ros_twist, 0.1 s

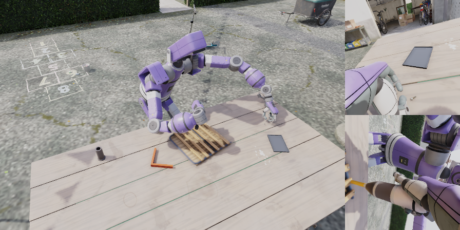R 398 -46 189, -2 90 -44, -99 5 13, 0, tips 72 92 78, 21 34 81, 4 36 71, -12 43 47. L 697 324 28, -2 -31 -95, -100 7 0, 4, tips 18 -33 106, 18 -61 108, 6 -43 74, -10 -40 66. Base. Camera 1062 -961 1063, -55 53 -64, 70 72 -1

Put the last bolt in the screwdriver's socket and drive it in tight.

right_twist: {linear: {x: -0.097, y: 0.077, z: 0.084}, angular: {x: -0.51, y: -0.57, z: 0.00}}
right_gripper: {position: 0.000}
right_thumb: {thumb_x: 0.000, thumb_y: 0.000, thumb_z: 0.000}
right_index: {index_x: 0.000, index_y: 0.000, index_z: 0.000}
right_middle: {middle_x: 0.000, middle_y: 0.000, middle_z: 0.000}
right_ring: {ring_x: 0.000, ring_y: 0.000, ring_z: 0.000}
left_twist: {linear: {x: 0.000, y: 0.000, z: 0.000}, angular: {x: 0.00, y: 0.00, z: 0.00}}
left_gripper: {position: 0.004}
left_thumb: {thumb_x: 0.000, thumb_y: 0.000, thumb_z: 0.000}
left_index: {index_x: 0.000, index_y: 0.000, index_z: 0.000}
left_middle: {middle_x: 0.000, middle_y: 0.000, middle_z: 0.000}
left_ring: {ring_x: 0.000, ring_y: 0.000, ring_z: 0.000}
cmd_vel: {linear: {x: 0.000, y: 0.000}, angular: {z: 0.00}}
